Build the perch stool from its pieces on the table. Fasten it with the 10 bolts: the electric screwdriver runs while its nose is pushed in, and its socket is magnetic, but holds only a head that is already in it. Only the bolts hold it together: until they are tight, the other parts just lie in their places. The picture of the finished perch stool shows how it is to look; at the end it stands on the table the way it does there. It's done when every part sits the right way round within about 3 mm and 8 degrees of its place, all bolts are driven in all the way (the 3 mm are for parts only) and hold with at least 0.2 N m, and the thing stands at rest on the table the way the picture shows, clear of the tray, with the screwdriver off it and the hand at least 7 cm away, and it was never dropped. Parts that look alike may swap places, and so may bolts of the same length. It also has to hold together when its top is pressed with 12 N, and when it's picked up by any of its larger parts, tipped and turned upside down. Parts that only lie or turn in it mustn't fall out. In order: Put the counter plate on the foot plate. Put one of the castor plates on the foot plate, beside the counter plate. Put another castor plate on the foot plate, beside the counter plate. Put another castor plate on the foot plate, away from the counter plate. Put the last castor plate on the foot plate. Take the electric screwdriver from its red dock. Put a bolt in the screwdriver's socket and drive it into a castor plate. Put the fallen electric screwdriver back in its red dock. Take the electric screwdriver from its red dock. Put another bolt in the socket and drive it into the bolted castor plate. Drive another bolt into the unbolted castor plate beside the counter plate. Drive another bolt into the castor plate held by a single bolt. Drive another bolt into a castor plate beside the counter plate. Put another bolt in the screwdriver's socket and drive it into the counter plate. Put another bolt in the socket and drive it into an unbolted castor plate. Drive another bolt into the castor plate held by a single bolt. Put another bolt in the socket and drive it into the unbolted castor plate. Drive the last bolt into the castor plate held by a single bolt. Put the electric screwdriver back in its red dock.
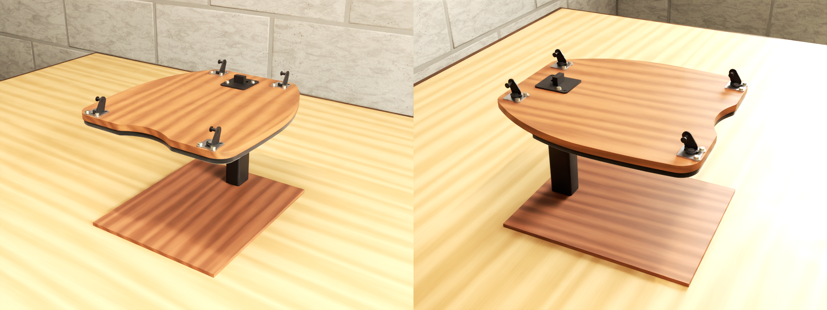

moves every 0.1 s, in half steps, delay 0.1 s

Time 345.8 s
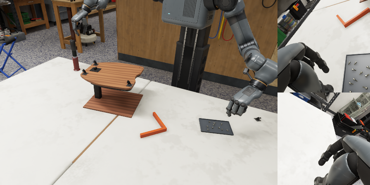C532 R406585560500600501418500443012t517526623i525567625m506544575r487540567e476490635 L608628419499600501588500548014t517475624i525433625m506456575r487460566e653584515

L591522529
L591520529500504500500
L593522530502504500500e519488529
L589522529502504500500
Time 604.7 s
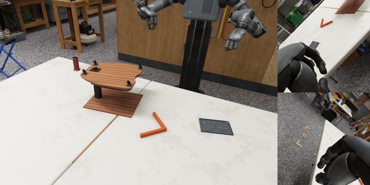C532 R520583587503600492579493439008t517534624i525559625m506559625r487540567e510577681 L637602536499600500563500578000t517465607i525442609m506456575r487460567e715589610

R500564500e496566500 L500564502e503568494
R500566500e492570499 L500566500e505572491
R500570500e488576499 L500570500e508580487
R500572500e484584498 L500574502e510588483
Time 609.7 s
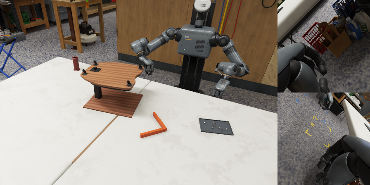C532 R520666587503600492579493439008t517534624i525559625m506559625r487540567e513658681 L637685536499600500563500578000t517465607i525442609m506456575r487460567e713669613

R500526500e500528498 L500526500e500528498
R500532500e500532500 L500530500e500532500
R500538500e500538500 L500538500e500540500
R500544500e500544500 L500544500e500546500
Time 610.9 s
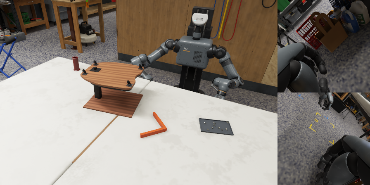C532 R520702587503600492579493439008t517534624i525559625m506559625r487540567e516690681 L637720536499600501563500578000t517465607i525442609m506456575r487460567e711701617

R500574500e472600497 L502576502e518608472
R500576500e467606494 L500576502e522616467
R500576500e458612495 L500576502e525626459
R500574500e452616494 L500576500e528632455
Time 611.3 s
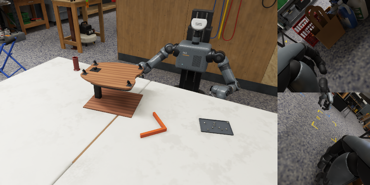C532 R520718587503600492579493439008t517534624i525559625m506559625r487540567e519704682 L637737536500600501563500578000t517465607i525442609m506456575r487460567e709714619

R500574500e447624491 L502574500e532640450
R500572500e443628491 L502572502e535646444
R500568500e437630490 L502568502e540652438
R500564500e431634489 L500564502e540656434
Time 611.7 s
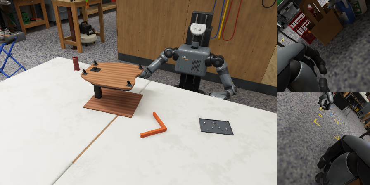C532 R520735587503600492579493439008t517534624i525559625m506559625r487540567e522717682 L637753536500600501563499578000t517465607i525442609m506456575r487460567e708726622

R500560500e427634487 L500560502e543658431
R500556500e425636487 L502556502e545660429
R500550498e421634486 L502550500e548658425
R500544500e419630486 L502546500e548656423
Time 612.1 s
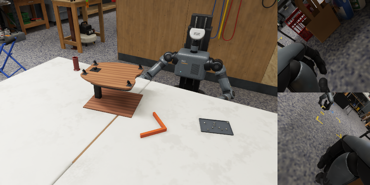C532 R520747587503600492579493439008t517534624i525559625m506559625r487540567e523728683 L637766536500600501563499578000t517465607i525442609m506456575r487460567e707736623

R500538500e419626486 L502540502e550652424
R500530500e419618486 L502532502e550644426
R500524500e421610486 L502526502e548636425
R500518500e423600486 L502520502e545624427
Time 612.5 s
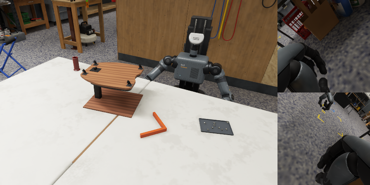C532 R520755587503600492579493439008t517534624i525559625m506559625r487540567e522737683 L637773536500600501563499578000t517465607i525442609m506456575r487460567e708746622

R500512498e427586487 L500512500e543610431
Re431572489 Le540594434
Re439560490 Le538580440
Re441556491 L502500502e537574444
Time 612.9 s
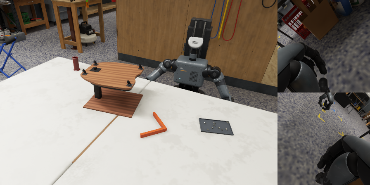C532 R520756587503600492579493439008t517534624i525559625m506559625r487540567e520741682 L637774536500600501563500578000t517465607i525442609m506456575r487460567e709750620

Re442558493 Le537576444
Re441558491 Le535578444
Re441558491 Le535578442
hold
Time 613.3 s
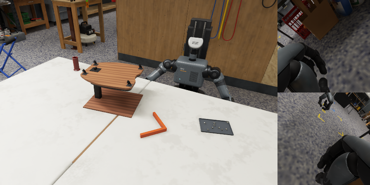C532 R520756587503600492579493439008t517534624i525559625m506559625r487540567e519742682 L637775536500600501563499578000t517465607i525442609m506456575r487460567e709752619

hold
hold
hold
hold
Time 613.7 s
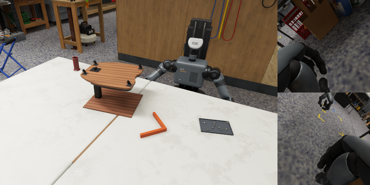C532 R520756587503600492579493439008t517534624i525559625m506559625r487540567e519742682 L637775536499600500563500578000t517465607i525442609m506456575r487460567e710752620

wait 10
R500502502 L500502500
R500510502 L500510500e500510500
R500526500e500526500 L500526500e500526500
R500542500e500542498 L500542500e500542500
R500548500e500550498 L500548500e500550500
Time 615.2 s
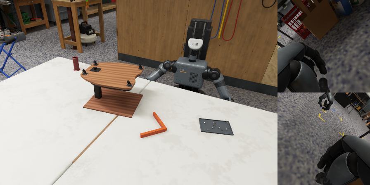C532 R520760587503600492579493439008t517534624i525559625m506559625r487540567e519747682 L637779536499600500563500578000t517465607i525442609m506456575r487460567e709757620

R500548500e498550500 L500548500e500552498
R500542500e496544500 L500542500e500546498
R500528500e496532500 L500528500e502532496
hold
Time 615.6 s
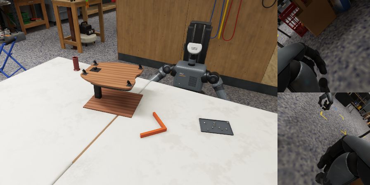C532 R520770587503600492579493439008t517534624i525559625m506559625r487540567e519757682 L637789536499600501563500578000t517465607i525442609m506456575r487460567e710766620

hold
hold
hold
hold
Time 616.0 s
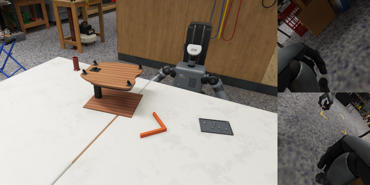C532 R520771587503600492579493439008t517534624i525559625m506559625r487540567e519757682 L637789536499600500563500578000t517465607i525442609m506456575r487460567e710766620

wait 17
Rt500499500i500502500
Rt500490502i501512503m500507502r500499504
Rt500474502i503529503m500522503r501499521
Rt500461500i504539500m500537502r499523547
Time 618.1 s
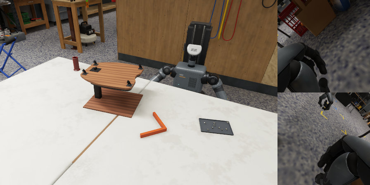C532 R520771587503600492579493439027t517525625i526572628m506566627r487539573e519757682 L637790536499600500563500578000t517465607i525442609m506456575r487460567e710766620

Rt500462496i503533496m500538498r496558550
Ri502520496m500525498r495561533
Ri501509497m500515497
Rr498520498
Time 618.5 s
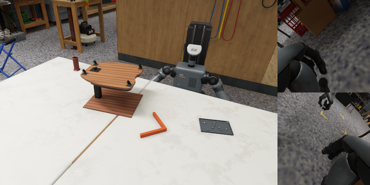C532 R520771587503600492579493439096t517489622i529604624m506603626r483597623e519757682 L637790536499600500563500578000t517465607i525442609m506456575r487460567e710766620

Rr499510498
hold
hold
R498502502t500512502i499490501m500495500r501494500
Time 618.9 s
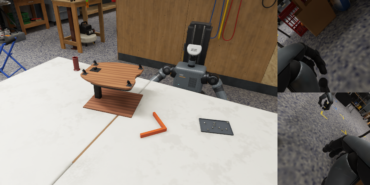C532 R520771587503600492579493439096t516487621i529606623m506607625r482607621e519757682 L637790536499600500563500578000t517465607i525442609m506456575r487460567e710766620

R493508507502502500500i499485501m500489500r501488500
R488522513t500511502i499486501m500488500r501488500
R484542516502502500500t500507500i499494500m500488500r501489500
R479560522504504502500t500505501i500497501m500501500
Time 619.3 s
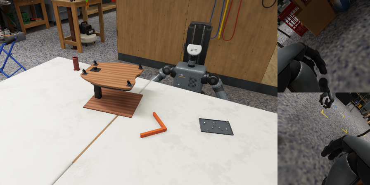C532 R517776590502600493578494438076t517500624i528591625m506595625r483594621e520758685 L637790536499600500563500578000t517465607i525442609m506456575r487460567e710766620

R474574527504504502500t501517500i499491500m500498500
R472582531504504500500t502530498i499483500m500494500
R474586529504504500500t502536494i499480498m500489499
R474584529504504502500t499490500i501506500m500496500r500499500
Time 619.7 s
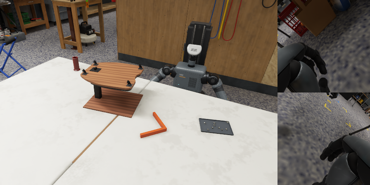C532 R512794596502600496576497436039t518527622i526576625m506589625r484590621e522761691 L637790536499600500563500578000t517465607i525442609m506456575r487460567e710766620

R474578527504504502500t499477501i501514500m500502500r500500501
R475570523r500501500
R477560521504502500500m500502500r500501500
R482548518504504502500
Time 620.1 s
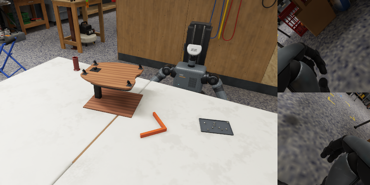C532 R506810602501600499575499434068t517505624i527589625m506590625r484590621e524763694 L637790536499600500563500578000t517465607i525442609m506456575r487460567e710766620

R488536513504504502500
R493524509
hold
hold
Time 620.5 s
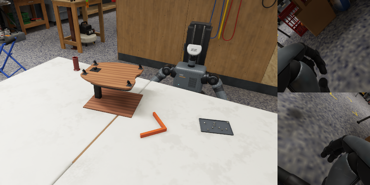C532 R504815604500600501574501432069t517504623i527590625m506590625r483591621e524764695 L637790536499600500563500578000t517465607i525442609m506456575r487460567e710766620

R500500500
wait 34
R500502502
R503514506
R506528513
